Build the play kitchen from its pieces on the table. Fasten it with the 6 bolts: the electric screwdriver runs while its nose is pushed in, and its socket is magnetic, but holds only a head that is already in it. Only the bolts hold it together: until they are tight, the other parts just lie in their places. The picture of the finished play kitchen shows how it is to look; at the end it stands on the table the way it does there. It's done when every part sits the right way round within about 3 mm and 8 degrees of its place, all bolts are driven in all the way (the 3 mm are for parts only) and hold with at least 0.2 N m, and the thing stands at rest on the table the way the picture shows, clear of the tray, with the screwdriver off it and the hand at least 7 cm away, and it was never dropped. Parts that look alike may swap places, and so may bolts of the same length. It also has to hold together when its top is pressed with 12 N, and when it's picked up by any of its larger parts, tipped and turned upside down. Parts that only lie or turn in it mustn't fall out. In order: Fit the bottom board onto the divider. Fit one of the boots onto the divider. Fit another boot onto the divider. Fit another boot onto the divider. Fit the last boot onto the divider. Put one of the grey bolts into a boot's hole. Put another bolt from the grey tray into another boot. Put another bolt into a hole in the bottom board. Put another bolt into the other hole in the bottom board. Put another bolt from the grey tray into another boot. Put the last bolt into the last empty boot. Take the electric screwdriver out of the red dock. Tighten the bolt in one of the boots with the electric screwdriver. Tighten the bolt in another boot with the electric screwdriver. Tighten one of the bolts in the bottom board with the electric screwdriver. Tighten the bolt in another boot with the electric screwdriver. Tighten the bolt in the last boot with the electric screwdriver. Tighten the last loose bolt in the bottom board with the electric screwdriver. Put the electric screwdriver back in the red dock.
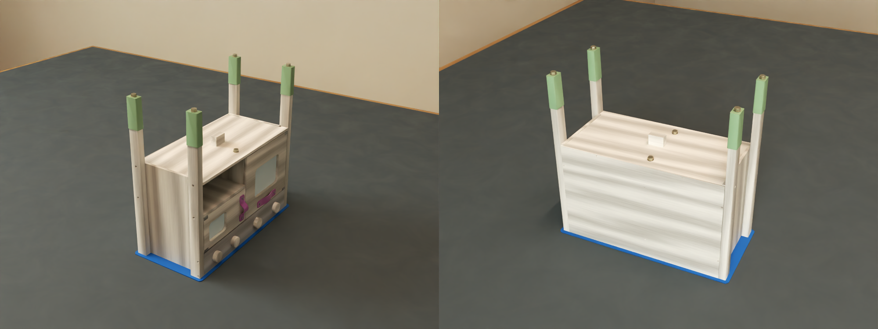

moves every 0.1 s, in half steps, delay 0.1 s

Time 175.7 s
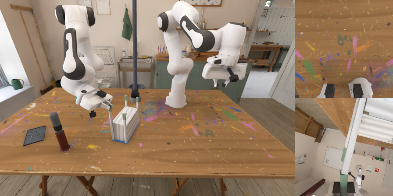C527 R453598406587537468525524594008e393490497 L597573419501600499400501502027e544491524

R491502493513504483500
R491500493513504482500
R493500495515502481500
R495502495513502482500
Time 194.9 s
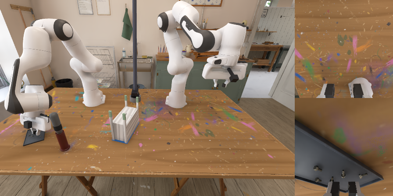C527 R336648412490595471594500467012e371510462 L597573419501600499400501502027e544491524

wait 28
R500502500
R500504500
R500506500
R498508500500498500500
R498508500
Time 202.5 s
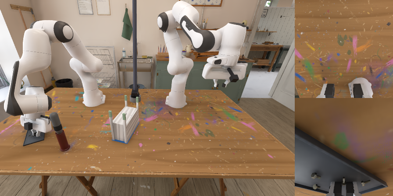C527 R336651412490595471595500468006e372511461 L597573419501600499400501502027e544491524

R500458502
R500454502500498500500e462470549
R498450498498496500500
R499446496496494501500e508460556
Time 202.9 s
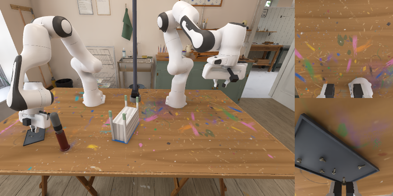C527 R336643413490595471595500468006e367506468 L597573419500600499400500502027e544491524

R501442496496494501500
R504440497496492501500
R503430495492488503500
R511418496488482502500
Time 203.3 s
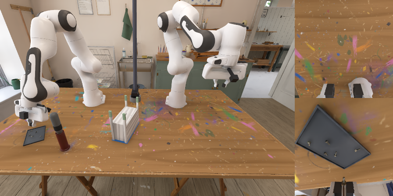C527 R336631412491594468596500472006e372498479 L597573419501600499400501502027e544491524

R522410496484476503500
R538418499484470501500
R553432501484468501500
R560440498482468499500
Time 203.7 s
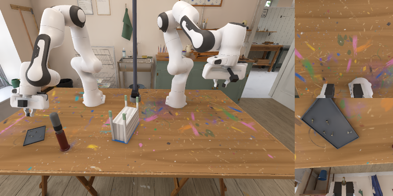C527 R341614412496590457599500490006e381490497 L597573419501600499400501502027e544491524

R567450499481470497500
R575458497483470497500
R579466497483468497500
R581472496483468495500
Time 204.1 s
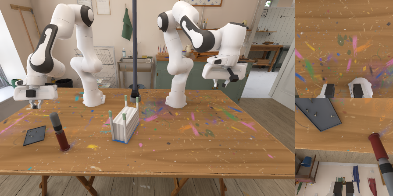C527 R355602411507583445599500513006e388488512 L597573419501600499400501502027e544491524

R580474494483468493500
R582476492484468491500
R582476492484468491500
R582476494484468491500
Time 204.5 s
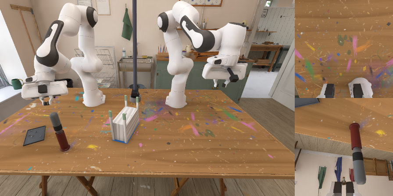C527 R372596410523575438594500535006e390488521 L597573419501600499400501502027e544491524

R580478494484468489500
R583478496484468489500
R584480496486466488500e506502509
R585482498485466486500
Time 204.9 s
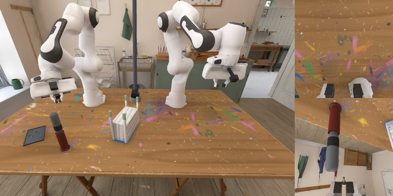C527 R389591408543566438583500556006e391488526 L597573419501600499400501502027e544491524

R583484498487468484500
R583484498487468484500
R583486498489468484500
R583488498489468484500
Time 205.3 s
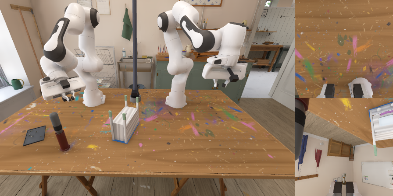C527 R407588407563554444567500575006e391488525 L597573419501600499400501502027e544491524

R585492500491468483500
R589494497491468483500
R593498496493470483500
R599506495493474483500
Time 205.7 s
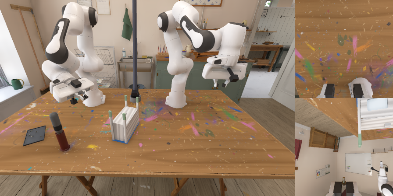C527 R425585407580543457547499588006e390488518 L597573419501600499400501502027e544491524

R601516495496478487500
R592530494498484490500
R574538495499490492500
R550546497
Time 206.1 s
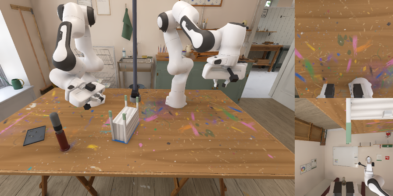C527 R446588405589533470532499595006e391489505 L597573419501600499400501502027e544491524

R530544499
R514536500
R506522499
hold
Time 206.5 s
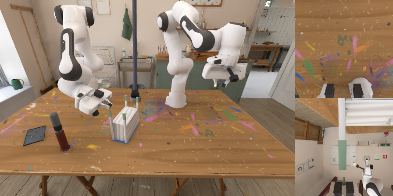C527 R453597405591531471530499595006e392491495 L597573419501600499400501502027e544491524

hold
hold
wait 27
R498504498500500498500
R495506497499500496500
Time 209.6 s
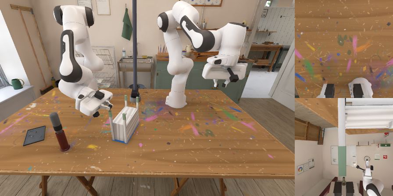C527 R454598405590532471530499595006e392491494 L597573419501600499400501502027e544491524

R496506499
R498504500
R500504500
hold
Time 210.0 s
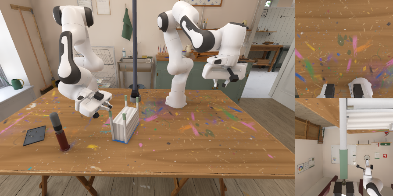C527 R453599405591530471530499595006e392492492 L597573419501600499400501502027e544491524

R500502500
hold
R502502500
R504502499500500498500
R502500500496500490500
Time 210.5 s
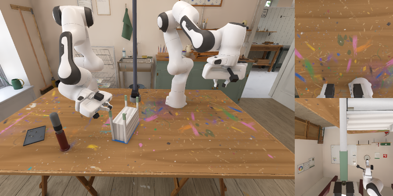C527 R453600405591530471530499595006e392492492 L597573419501600499400501502027e544491524

R500498500495500483500
R500500500494498475500
R498500500490498467500
R498498500488500464500
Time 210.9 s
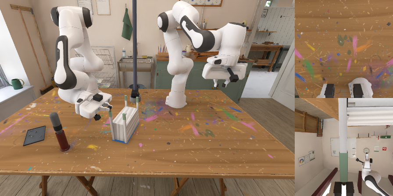C527 R453599405594516471530499595006e391493488 L597573419501600499400501502027e544491524

R496498501490500465500
R496498501490500467500
R496500501493500473500
hold
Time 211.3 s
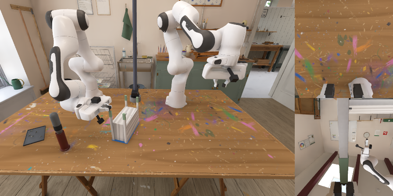C527 R452599405595491470530499595006e388497478 L597573419501600499400501502027e544491524

R498502500
R500502500
R500504500
R500504500
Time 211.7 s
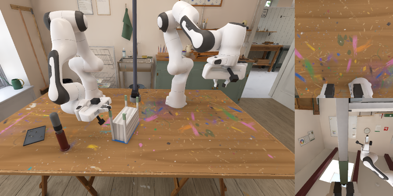C527 R452600405595487470530498595006e387499474 L597573419501600499400501502027e544491524

R500504500
R500504500
R500504500
hold
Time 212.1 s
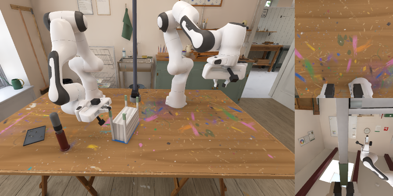C527 R452600405595487470530499595006e387500473 L597573419501600499400501502027e544491524

hold
hold
hold
hold
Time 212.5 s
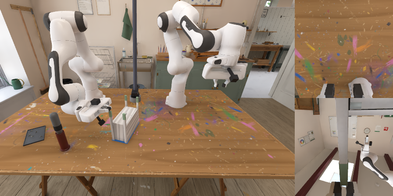C527 R452600405595487470530499595006e387500473 L597573419501600499400501502027e544491524

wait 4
R500502500498500500515
R500502500498500500506
hold
hold
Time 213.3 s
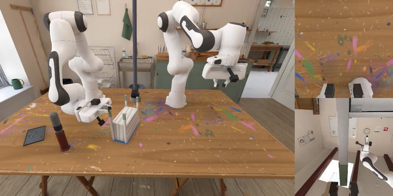C527 R452601405595487470530499595012e387500473 L597573419501600499400501502027e544491524

hold
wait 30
R496492501
R490482504
R489464504
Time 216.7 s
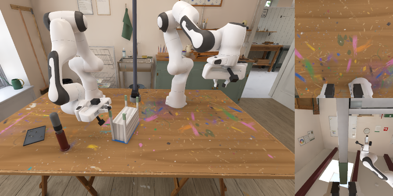C527 R451600405595487470530499595012e387500473 L597573419501600499400501502027e544491524

R490442504503500504500
R480432501504500511500
R458442503506500521500
R436464507507500529500
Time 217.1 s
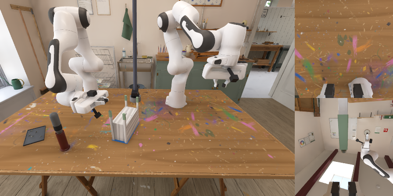C527 R447588406595493470530499595012e388493486 L597573419501600499400501502027e544491524

R424484509508498533500
R420498510510498537503
R418506508510500537500
R420510508510500537497
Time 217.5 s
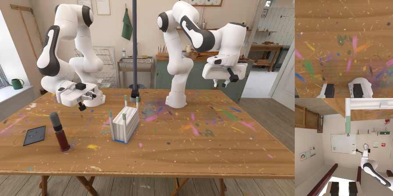C527 R431585408594518471530499595015e387489504 L597573419500600499400501502027e544491524

R418514508510498537500
R420516508510498537500
R420518508511498539500
R420518508511496539500
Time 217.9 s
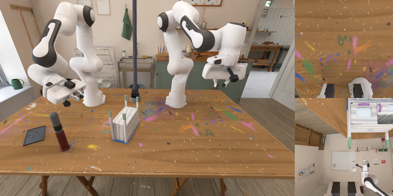C527 R414587410586544474530499596011e387488513 L597573419501600499400501502027e544491524

R420518508508490537500
R424522509508486535500
R428520508508482533500
R432520508506480534500
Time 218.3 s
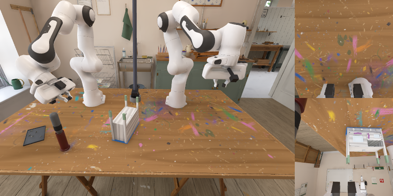C527 R397591412573566483523500597011e387488515 L597573419501600499400501502027e544491524

R433520510505476532500
R435520509503474530500
R433520510503472528500
R430522508500470526500
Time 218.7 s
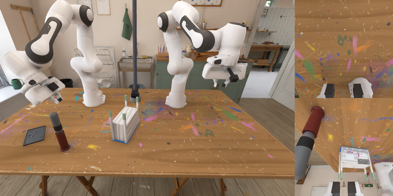C527 R383594414558581496506500600011e386488512 L597573419501600499400501502027e544491524

R424526509500468522500
R420528510499466516500
R421530512499464508500
R419532512501464504500
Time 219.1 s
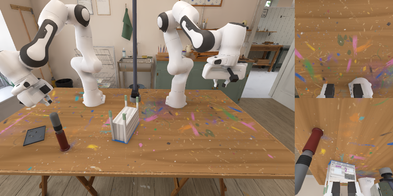C527 R367599416546588508482501598011e383488507 L597573419501600499400501502027e544491524

R419532510500464502500
R420534510500464502500
R425540511502464502500
R427546513502464502500
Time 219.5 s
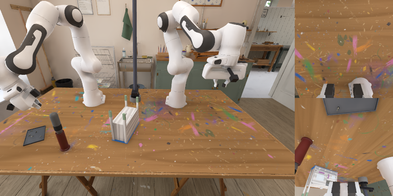C527 R350606418541589520456500590011e376491497 L597573419501600499400501502027e544491524

R427550511500464500500
R431556510500464500500
R437562511500464502500
R443568512500464502500
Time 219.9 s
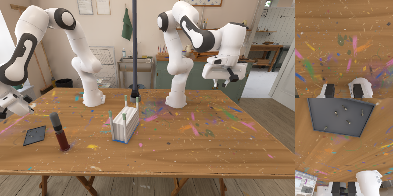C527 R335617421535589531433500574011e368495486 L597573419501600499400501502027e544491524

R447574511500466502500e460534456
R455582508500470502500
R464586504500478500500
R476580502500486500500
